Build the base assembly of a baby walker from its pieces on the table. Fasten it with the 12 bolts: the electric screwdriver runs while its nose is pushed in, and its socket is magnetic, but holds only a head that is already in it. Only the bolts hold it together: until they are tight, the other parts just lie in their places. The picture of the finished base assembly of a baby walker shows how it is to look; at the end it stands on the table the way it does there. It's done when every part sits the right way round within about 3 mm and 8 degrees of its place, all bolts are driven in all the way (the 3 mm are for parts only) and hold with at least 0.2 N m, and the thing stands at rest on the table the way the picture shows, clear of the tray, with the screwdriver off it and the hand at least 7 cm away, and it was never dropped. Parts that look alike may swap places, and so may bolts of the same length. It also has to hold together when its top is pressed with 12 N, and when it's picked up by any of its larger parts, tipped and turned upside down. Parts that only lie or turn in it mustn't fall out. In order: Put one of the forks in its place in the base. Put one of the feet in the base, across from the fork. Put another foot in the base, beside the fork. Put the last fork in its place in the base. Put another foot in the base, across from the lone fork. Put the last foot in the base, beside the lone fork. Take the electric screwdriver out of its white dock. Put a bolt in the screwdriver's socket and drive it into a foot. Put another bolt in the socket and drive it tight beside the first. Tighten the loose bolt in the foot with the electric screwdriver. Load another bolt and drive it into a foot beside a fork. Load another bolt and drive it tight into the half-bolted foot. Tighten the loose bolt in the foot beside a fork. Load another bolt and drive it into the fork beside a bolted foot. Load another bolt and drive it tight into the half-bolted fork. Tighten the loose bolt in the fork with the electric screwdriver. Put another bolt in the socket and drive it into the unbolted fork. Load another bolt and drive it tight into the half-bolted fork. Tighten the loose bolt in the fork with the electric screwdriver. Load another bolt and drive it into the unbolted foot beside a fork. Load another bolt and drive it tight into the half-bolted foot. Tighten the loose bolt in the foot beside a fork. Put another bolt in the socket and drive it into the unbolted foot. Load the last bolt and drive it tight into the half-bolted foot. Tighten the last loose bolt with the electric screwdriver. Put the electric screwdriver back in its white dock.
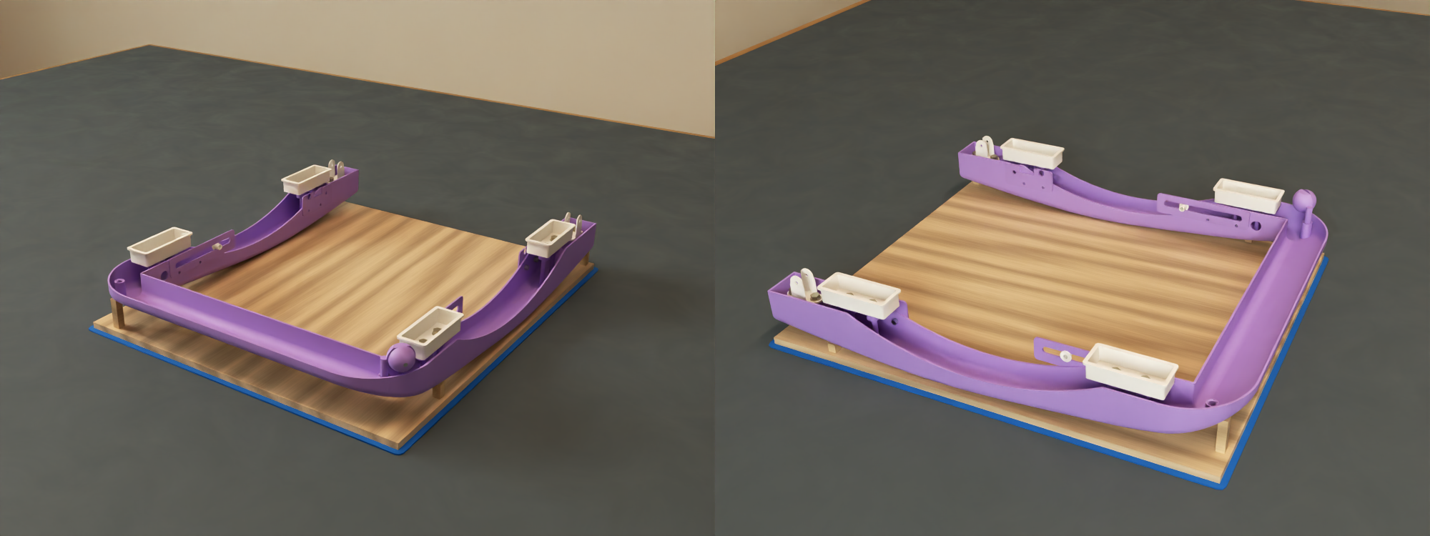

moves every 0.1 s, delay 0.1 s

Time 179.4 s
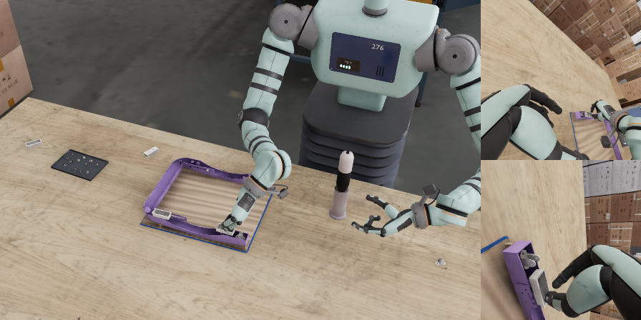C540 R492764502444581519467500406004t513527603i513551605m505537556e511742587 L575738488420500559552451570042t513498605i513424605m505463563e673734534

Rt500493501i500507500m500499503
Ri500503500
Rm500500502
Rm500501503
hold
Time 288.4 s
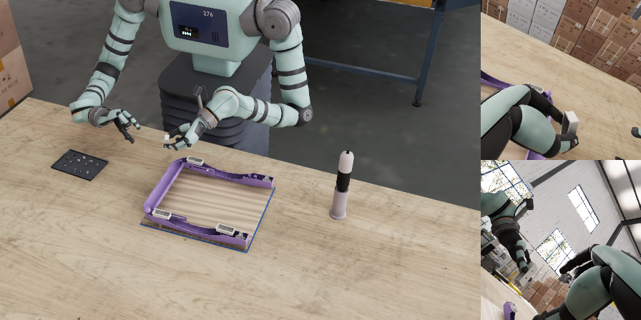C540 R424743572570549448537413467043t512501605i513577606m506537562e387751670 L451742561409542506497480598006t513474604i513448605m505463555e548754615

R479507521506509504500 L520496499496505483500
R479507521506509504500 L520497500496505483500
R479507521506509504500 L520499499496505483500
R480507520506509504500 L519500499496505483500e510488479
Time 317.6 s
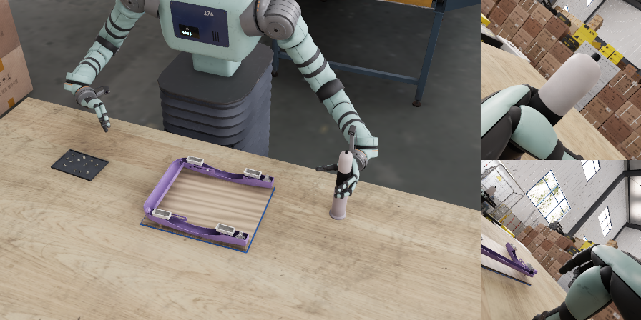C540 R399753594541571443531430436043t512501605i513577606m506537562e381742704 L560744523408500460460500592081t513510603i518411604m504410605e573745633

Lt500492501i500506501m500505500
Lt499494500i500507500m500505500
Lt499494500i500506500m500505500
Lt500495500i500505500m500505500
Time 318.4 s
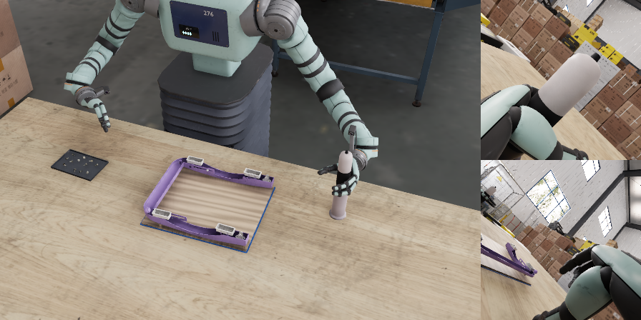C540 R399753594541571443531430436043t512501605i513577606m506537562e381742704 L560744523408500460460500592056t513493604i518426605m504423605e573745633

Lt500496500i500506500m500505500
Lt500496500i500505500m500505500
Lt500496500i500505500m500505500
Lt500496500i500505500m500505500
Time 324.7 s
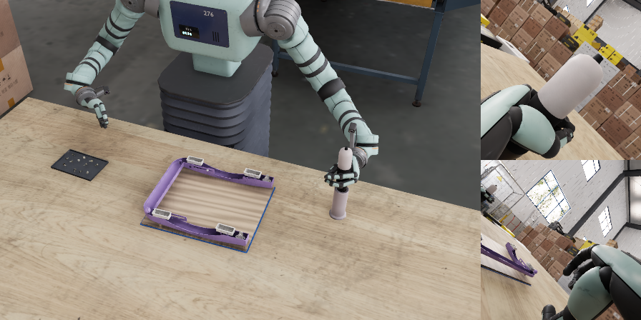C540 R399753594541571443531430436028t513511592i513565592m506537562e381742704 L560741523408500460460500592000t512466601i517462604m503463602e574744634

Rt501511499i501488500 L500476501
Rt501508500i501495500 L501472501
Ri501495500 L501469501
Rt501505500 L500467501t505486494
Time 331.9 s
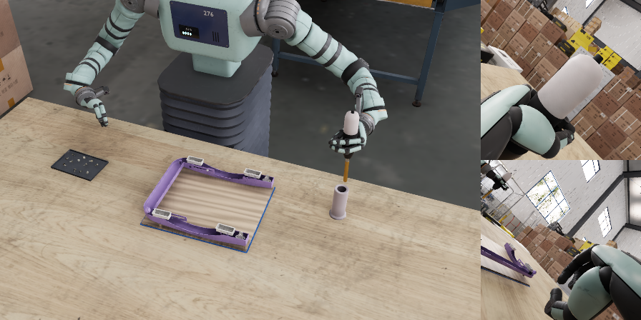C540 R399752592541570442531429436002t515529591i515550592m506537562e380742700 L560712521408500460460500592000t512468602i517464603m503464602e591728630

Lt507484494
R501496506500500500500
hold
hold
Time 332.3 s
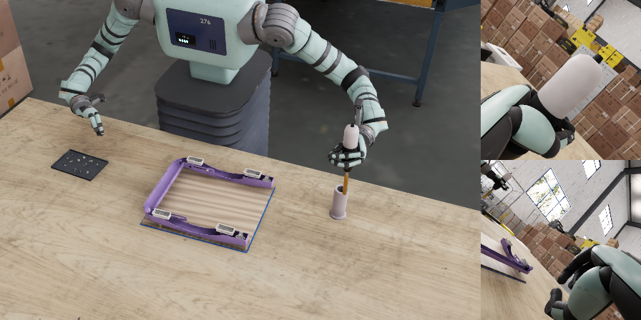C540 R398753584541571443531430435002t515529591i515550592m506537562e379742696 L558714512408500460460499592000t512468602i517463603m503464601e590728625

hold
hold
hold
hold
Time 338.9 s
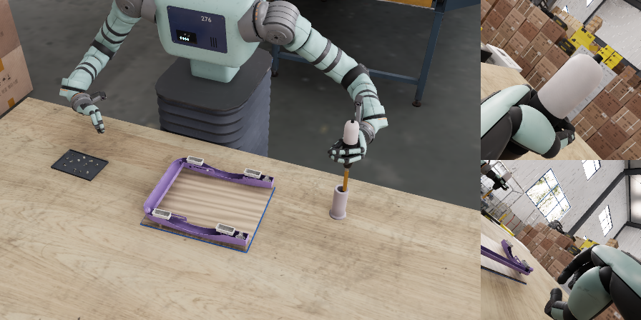C540 R398753585541572444531431435002t515529591i515550592m506537562e379742695 L558713513408500461461500592000t512468602i517463603m503464601e590728624

R490499498505500504500 L482497501501505500500
R485500496508500506500 L472498501501508500500
R480501493511500507500 L463498501501510500500
R476501491513500509500 L456498501501512500500
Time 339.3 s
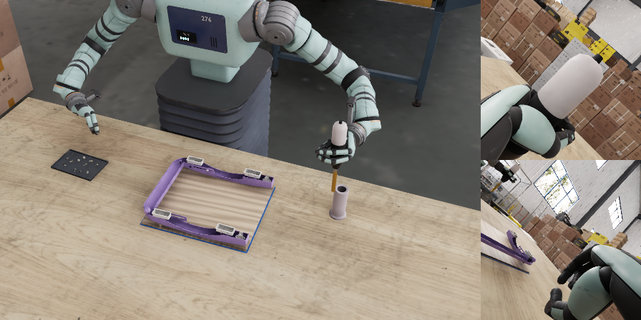C540 R393754583536579451536439429002t515529591i515550592m506537563e372738693 L548713514405500469469499595000t512468602i517463603m503464601e590728622

R474501491514500510500 L453497501501514500500
R474500491514500511500 L452497500501514500500
R476499490514500511500 L452498500501514500500
R476500490514501511500 L451499501501514500500
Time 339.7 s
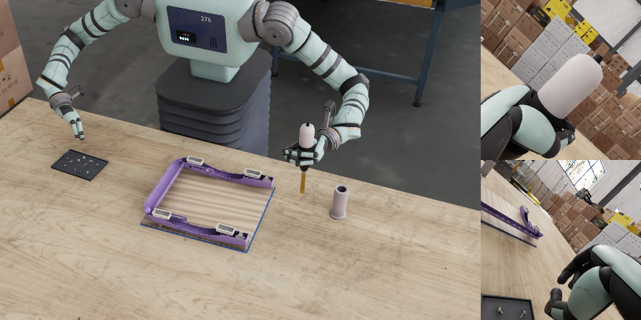C540 R381755579523592469544462418002t515529591i515550592m506537563e358727684 L527713514401499489489497599000t512468602i517463603m503464601e588729613

R475500490514501510500 L450499500501514500500
R475501491514500510500 L450498499500514500500
R478501492512500510500 L456498499500512499500
R482500494510500508500 L463499500501510499500
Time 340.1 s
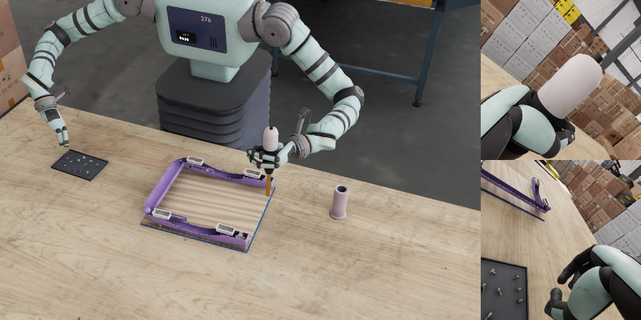C540 R369757574506599492547490412002t515529591i515550592m506537563e349715670 L503714514401498512512496599000t512468602i517463603m503464601e580731597

R488498496507500506500 L475498500501507500500
R493498498505500504500 L485498501500504500500
R497498500 L493498502500502499500t508484494
L498498502
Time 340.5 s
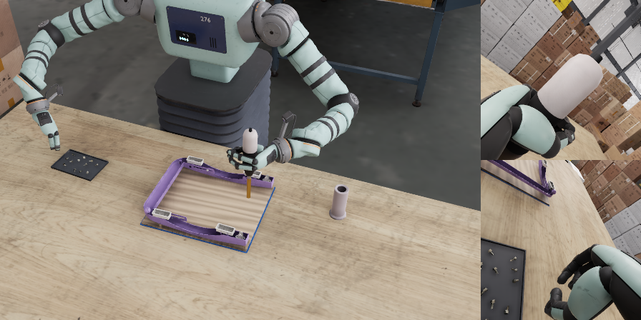C540 R365757573501600500547500412002t515529591i515550592m506537563e348713666 L495714513402497520520495598000t513468602i517463603m503464601e577732592

hold
R500499501
hold
hold
hold
hold
hold
hold
Lt507484494
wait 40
R501500501
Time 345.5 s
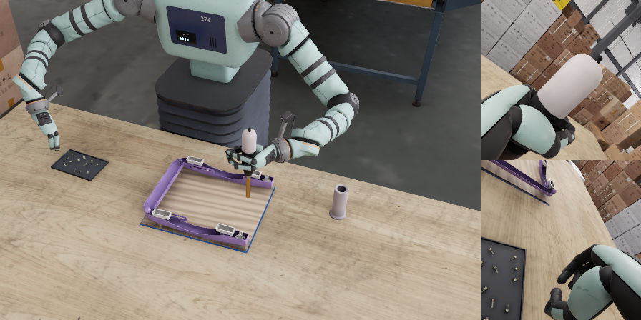C540 R365757573500600500547500412002t515529591i515550592m506537563e348712665 L495714514402498520520495598000t513468602i517463603m503464601e577731591

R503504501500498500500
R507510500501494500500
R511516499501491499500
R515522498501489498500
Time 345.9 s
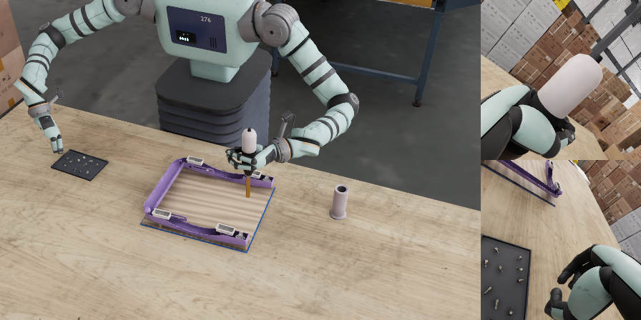C540 R367761573501600501553501415002t515529591i515550592m506537563e349714664 L495714514402498520520495598000t513468602i517463603m503464601e577731591

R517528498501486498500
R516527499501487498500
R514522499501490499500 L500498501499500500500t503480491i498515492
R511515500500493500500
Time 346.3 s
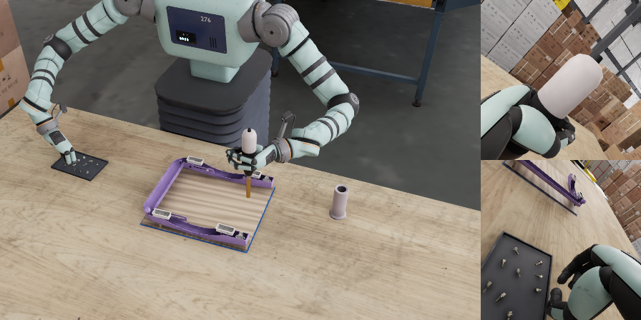C540 R374773572504600503568500426002t515529591i515550592m506537563e353721659 L495714514402498520520495598000t513468602i517463603m503464601e577731591

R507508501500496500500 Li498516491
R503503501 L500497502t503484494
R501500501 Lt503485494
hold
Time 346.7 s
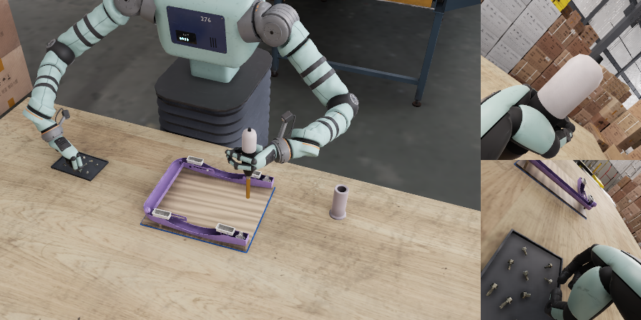C540 R376777571503600504572500430002t515529591i515550592m506537563e355724656 L495714514402497520520496598000t512466601i518462604m503463602e577732591

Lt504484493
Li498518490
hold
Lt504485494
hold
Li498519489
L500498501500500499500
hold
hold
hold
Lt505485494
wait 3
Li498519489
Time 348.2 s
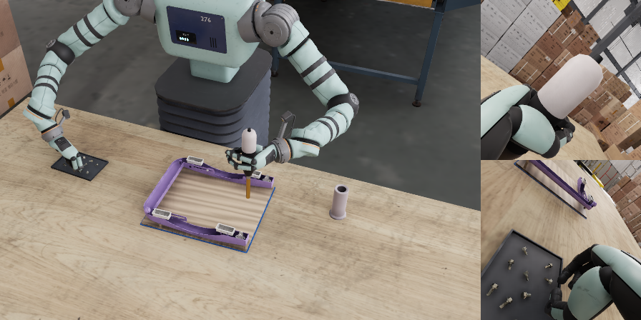C540 R376777571503600504572500430002t515529591i515550592m506537563e355724656 L495714513402498520520495598000t512466601i517461604m503463602e577731591

hold
hold
hold
hold
hold
Lt505486494
Li498520488
hold
hold
hold
hold
hold
Lt505486495
hold
hold
Li498520488
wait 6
R502499502
R504500502 Li498521487
R506501502
R508501503
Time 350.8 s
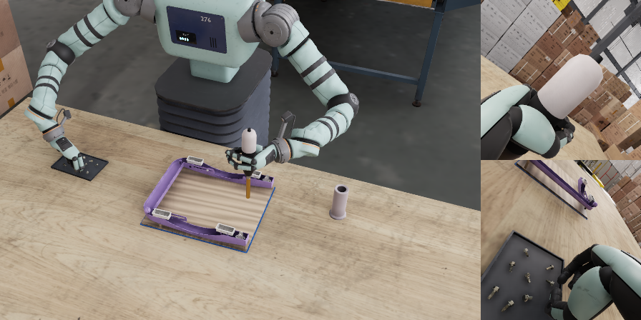C540 R377777572503600504571500430002t515529591i515550592m506537563e355724657 L495714513402498520520495598000t512466601i517462604m503463602e577731591

R507503503 Lt506486495
R504504502
R502503501
R501503501
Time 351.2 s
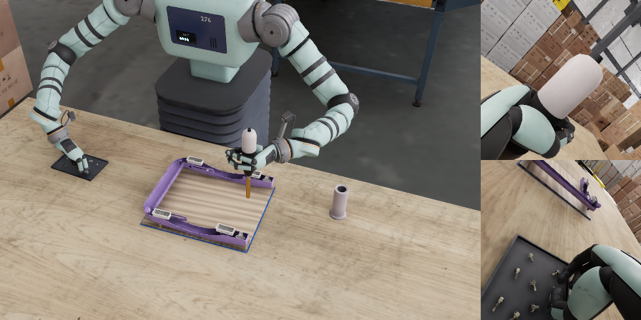C540 R380779572503600504572500430002t515529591i515550592m506537563e356726657 L495714514402498520520495598000t512467601i517462604m503463602e577731591

R500503501
R500502501
R500501501
R500501501
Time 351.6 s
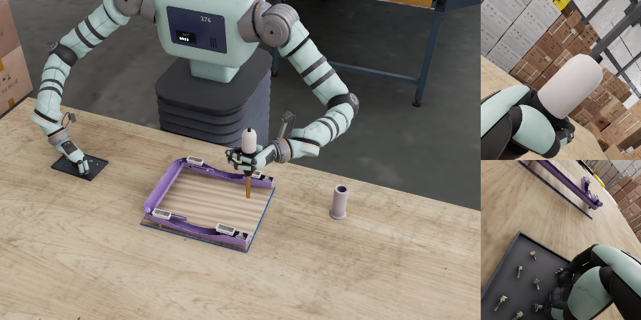C540 R380781572503600504571500430002t515529591i515550592m506537563e357726657 L495714513402498520520495598000t512467601i517462604m503463602e577731591

R500501501
R500502501
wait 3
Ri500501501 Li498522486
hold
Rt500499501
R500501502
hold
Rt500501501i500499501 Lt506486495
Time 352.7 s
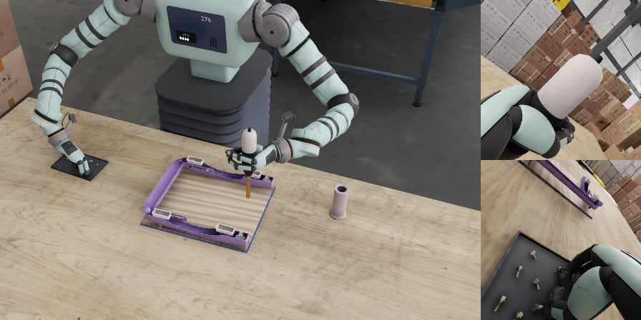C540 R380781572503600504571500430002t515529590i515550591m506537563e357727657 L495714513402498520520495598000t512467601i517462604m503463602e577731591

Rt500504501i500496501
hold
Rt500504500i500496500
Rt500503500i501496500
Rt500503500i501496500
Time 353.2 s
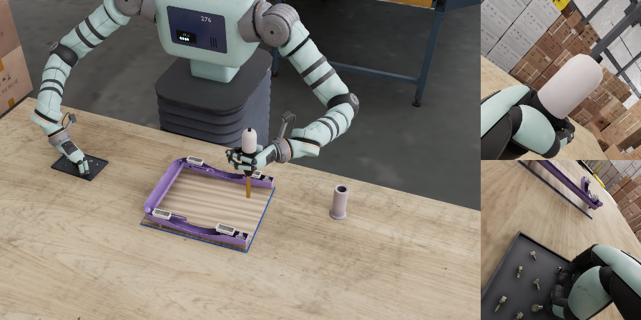C540 R380781572503600504571500430000t515533590i516546591m506537563e357727657 L495714514402498520520496598000t512467601i517462604m503464601e577731591

Rt500499500i500500501
Rt500501499i500498499m500500498
Rt500502498m500500497
Rt500503499
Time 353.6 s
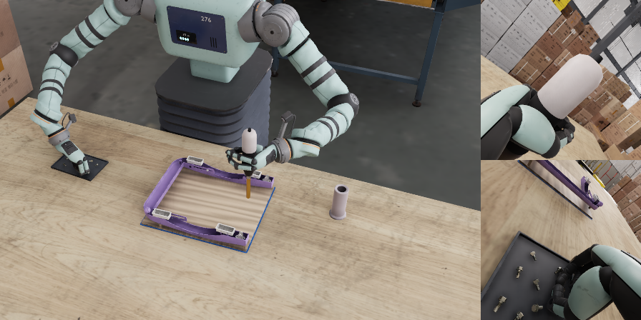C540 R380781572503600504571500430000t515533590i516544591m506537562e357727657 L495714514402498520520495598000t512467601i517462604m503464601e577731591

Ri500498499m500500497
hold
Rt501503499m500500497 Lt507486495i498522485
R499500501
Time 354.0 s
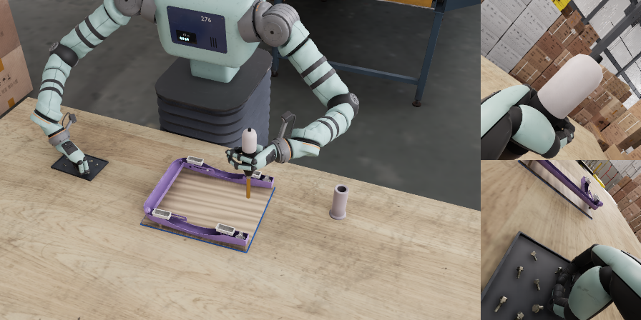C540 R380781572503600504571500430000t514534590i516545591m506537558e357727657 L495714514402498520520496598000t512467601i517462604m503464601e577731591

Rm500500497
R500499501
R500498501 Li498522486
R500496501
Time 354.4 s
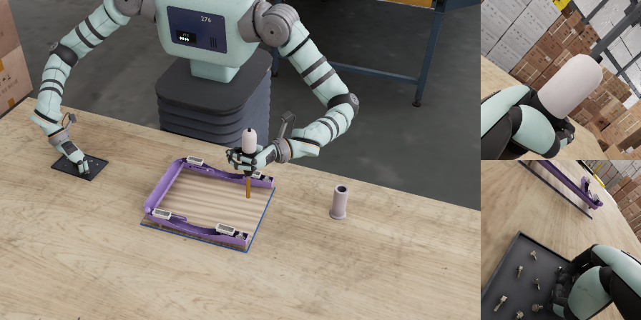C540 R380781572503600504571500430000t515534590i516545591m506537555e357727657 L495714513402498520520495598000t512467601i517463603m503464601e577731591

R500493501
R500493501
R500495501
hold
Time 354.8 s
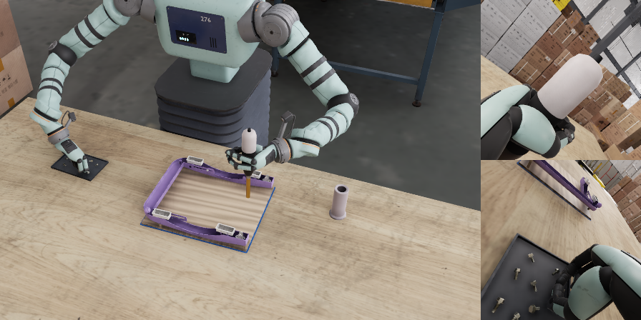C540 R380779572503600504571500430000t515534590i516545591m506537555e356726657 L495714513402498520520496598000t513467601i517462604m503464601e577731591

hold
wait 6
Rt500505497i501495497
Rt501509495i502491495
R500498501t501511494i502489493m500500499
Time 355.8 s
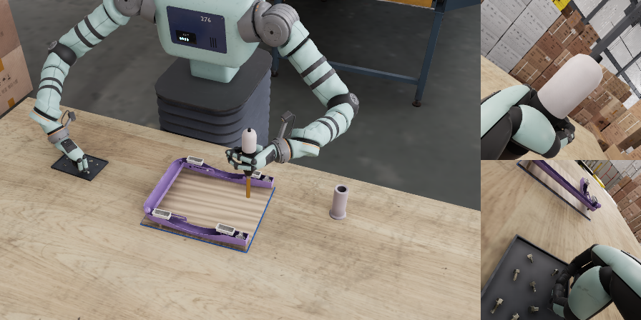C540 R380779572503600504572500430000t515534590i516545591m506537555e356726657 L495714513402498520520495598000t513467601i517462604m503464601e577731591

R500497501m500501499
R500497501m500501498 Li497523484
R500497501
R500496501
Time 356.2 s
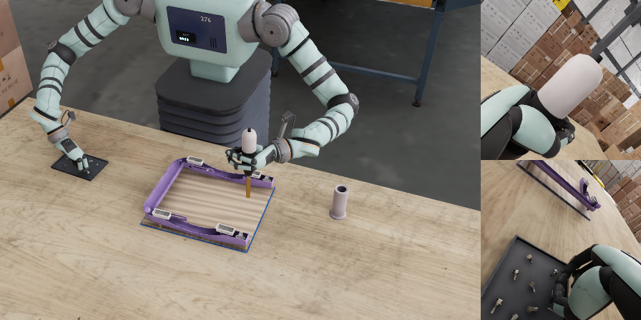C540 R380779572503600504571500430000t515534590i517544591m506538554e356725657 L495714513402498520520495598000t513467601i517463604m503464601e577731591

R500495501
R500495501 Li497522485
R500496501
R500497501
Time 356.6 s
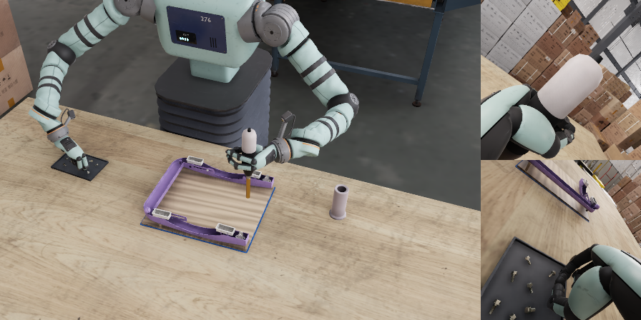C540 R380777572503600504572500430000t515534590i517544591m506538553e355725657 L495714513402498520520495598000t512468601i517464603m503464601e577731591

hold
Rt502511493
hold
hold
